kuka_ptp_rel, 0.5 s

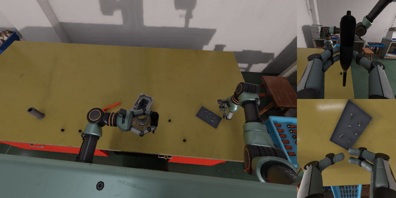R joints 23 21 65 19 -89 -9, 528 -412 97, 1 0 -100, 100 0 1, 8, tips 0 -13 129, 12 12 130, -12 12 130. L joints -15 1 110 91 -90 5, 336 9 307, 0 -100 0, -100 0 0, 26, tips 0 21 145, 12 -22 146, -12 -22 147. Torso joints 836. Base. Camera 123 6 824, 54 5 -84, 10 -100 0

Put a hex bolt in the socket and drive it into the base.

R: PTP_REL {A1 0.10, A2 -0.79, A3 -1.58, A4 -0.60, A5 1.33, A6 -11.45}
R: GRIP(8.2)
L: GRIP(11.1)
